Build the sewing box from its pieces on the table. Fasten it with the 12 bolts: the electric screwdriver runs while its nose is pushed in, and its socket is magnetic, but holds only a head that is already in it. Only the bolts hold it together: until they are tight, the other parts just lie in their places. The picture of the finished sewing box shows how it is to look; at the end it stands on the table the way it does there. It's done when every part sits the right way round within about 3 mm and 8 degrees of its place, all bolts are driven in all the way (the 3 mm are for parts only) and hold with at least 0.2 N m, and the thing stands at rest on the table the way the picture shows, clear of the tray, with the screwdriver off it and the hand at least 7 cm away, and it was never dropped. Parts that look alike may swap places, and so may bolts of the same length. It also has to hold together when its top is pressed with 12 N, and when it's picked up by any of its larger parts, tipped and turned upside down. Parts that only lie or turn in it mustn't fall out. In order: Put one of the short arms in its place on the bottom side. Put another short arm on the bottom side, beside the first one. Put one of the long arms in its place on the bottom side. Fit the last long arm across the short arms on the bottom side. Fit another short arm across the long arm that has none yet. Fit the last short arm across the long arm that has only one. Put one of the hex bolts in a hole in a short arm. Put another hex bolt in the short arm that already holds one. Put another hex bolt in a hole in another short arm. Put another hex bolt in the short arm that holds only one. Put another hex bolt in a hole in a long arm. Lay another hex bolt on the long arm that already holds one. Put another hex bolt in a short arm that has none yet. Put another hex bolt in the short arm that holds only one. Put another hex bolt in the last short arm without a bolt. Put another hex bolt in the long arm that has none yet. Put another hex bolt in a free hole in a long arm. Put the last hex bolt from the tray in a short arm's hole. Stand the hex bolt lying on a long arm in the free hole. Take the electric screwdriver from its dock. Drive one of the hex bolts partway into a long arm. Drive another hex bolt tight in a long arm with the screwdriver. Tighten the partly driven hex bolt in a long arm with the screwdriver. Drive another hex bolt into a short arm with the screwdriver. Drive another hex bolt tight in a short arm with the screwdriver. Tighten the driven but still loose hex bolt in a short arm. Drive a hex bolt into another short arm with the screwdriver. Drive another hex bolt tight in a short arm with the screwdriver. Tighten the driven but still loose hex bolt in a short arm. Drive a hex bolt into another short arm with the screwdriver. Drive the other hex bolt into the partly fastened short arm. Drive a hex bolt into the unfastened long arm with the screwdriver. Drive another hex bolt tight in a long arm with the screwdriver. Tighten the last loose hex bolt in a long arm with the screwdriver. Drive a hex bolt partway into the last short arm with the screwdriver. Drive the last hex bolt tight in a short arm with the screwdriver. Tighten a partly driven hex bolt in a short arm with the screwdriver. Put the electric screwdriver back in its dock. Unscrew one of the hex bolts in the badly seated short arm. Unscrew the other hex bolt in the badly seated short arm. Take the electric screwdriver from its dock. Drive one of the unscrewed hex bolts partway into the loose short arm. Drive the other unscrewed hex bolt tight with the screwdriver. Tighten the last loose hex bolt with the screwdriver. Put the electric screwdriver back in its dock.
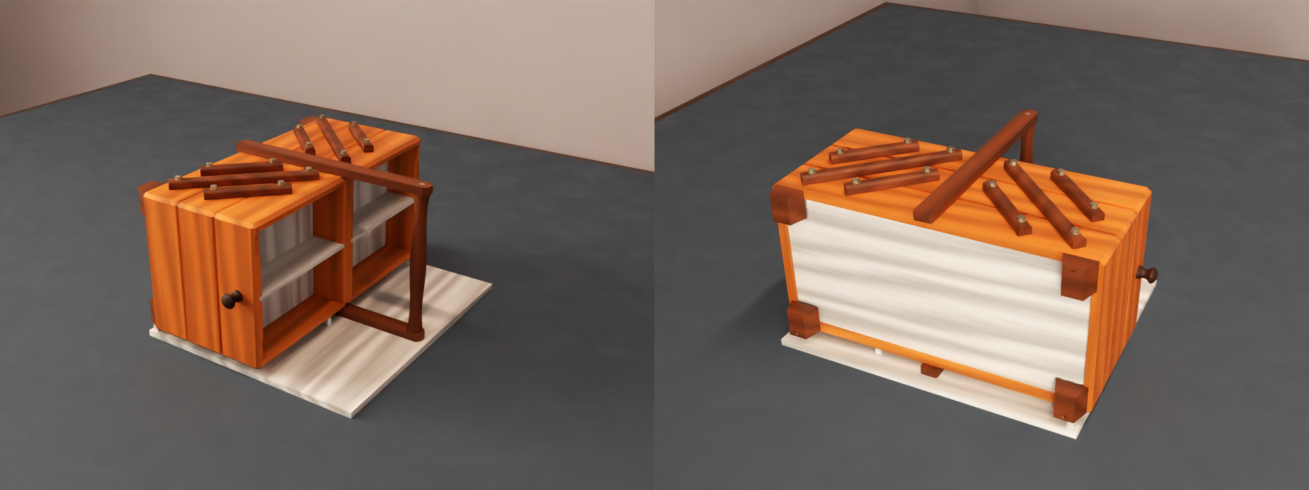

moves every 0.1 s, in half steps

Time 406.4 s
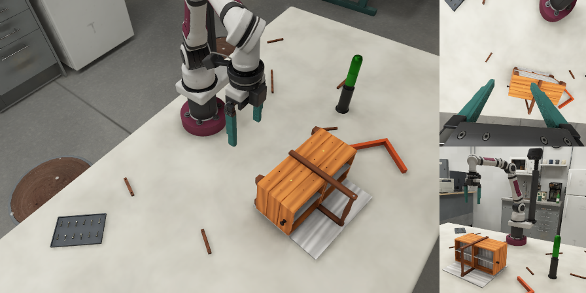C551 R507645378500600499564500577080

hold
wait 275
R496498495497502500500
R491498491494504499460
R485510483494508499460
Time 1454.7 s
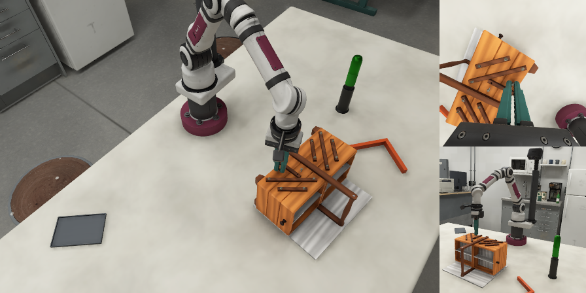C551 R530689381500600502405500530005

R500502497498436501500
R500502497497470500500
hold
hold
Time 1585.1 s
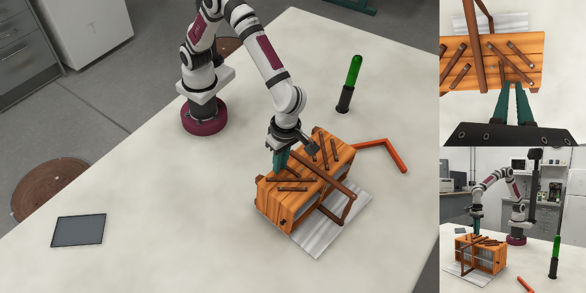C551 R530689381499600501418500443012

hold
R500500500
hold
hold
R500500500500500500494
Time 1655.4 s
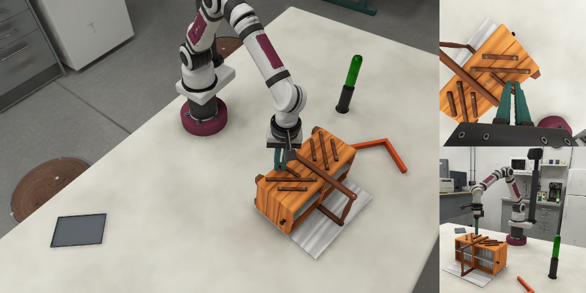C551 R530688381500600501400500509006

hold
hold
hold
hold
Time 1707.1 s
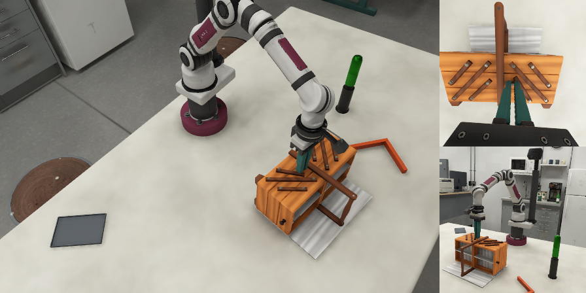C551 R545689381499600500422500437006

hold
hold
hold
hold
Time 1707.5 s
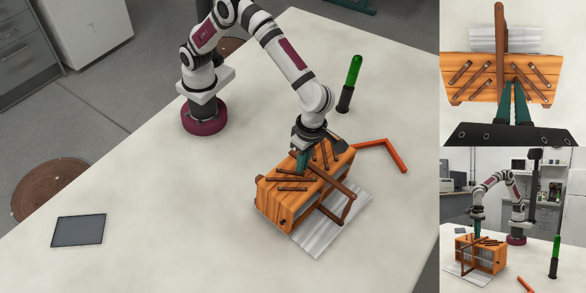C551 R545689381499600500422500437006

R500500500500498500500
R500500500500472500500
R498500501500440500500
R497500500500422500500
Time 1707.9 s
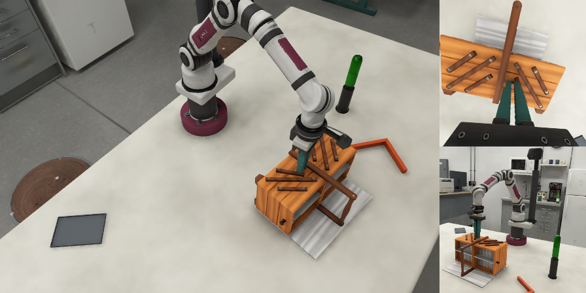C551 R545689381499600500444500417006

R497500500500418500500
R499500498498416501500
R499498498500416503500
R499498498500416503500
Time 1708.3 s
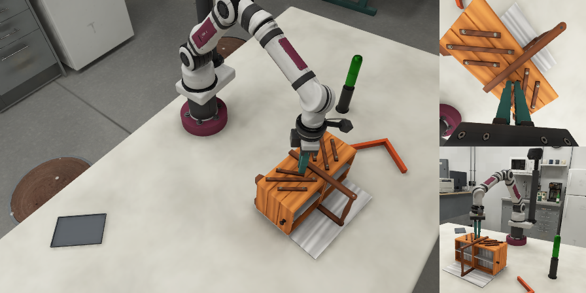C551 R545689381498600499502499400006

R499498498500416500500
R499498498500418500500
R499498498500418500500
R499498498498416501500
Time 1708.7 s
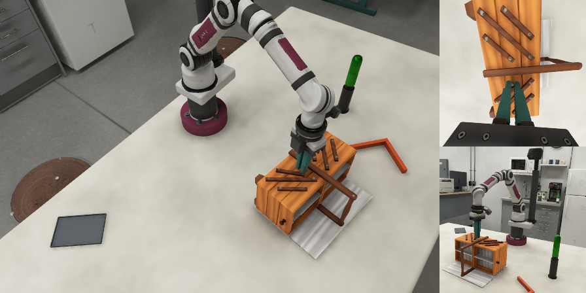C551 R545689381499600499560500420006

R500498500498416501500
R500498500498416501500
R500498500500416500500
R500498500500418500500
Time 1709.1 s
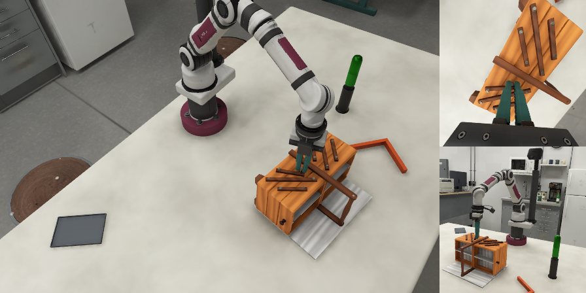C551 R545689382500600498595499470006

R500498500500418500500
R500498500498416501500
R500498500498418501500
R500498500500418500500
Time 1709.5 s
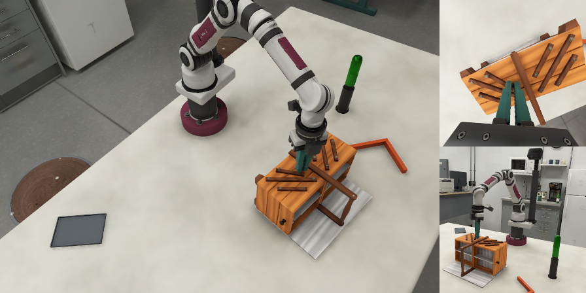C551 R545689382501600498595500530006

R500498500500418500500
R500498500500416500500
R500498500500416500500
R500498500500416500500
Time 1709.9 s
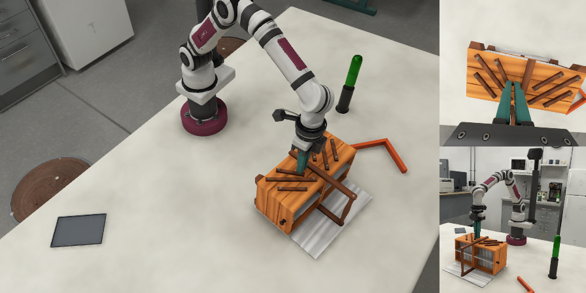C551 R544689382501600499560500580006

R502500499498418501500
R502500499498418501500
R500500500500416500500
R500500500499416498500
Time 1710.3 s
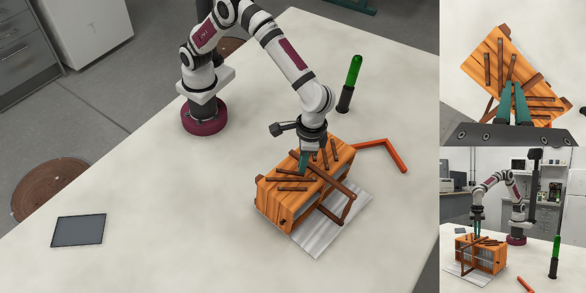C551 R544689381501600500502500600006

R500500500499418498500
R500500500500418500500
R500498500500418500500
R500498500500416500500
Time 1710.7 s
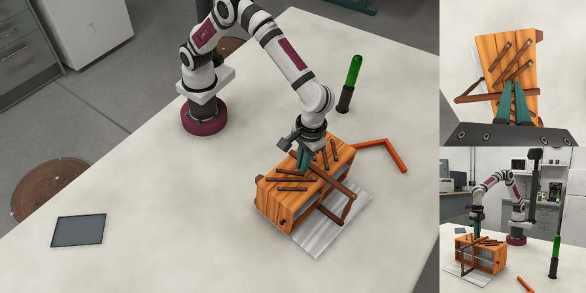C551 R544689381501600501450500587006

R500498500500416500500
R500498500500418500500
R500498500500418500500
R500498500499418498500
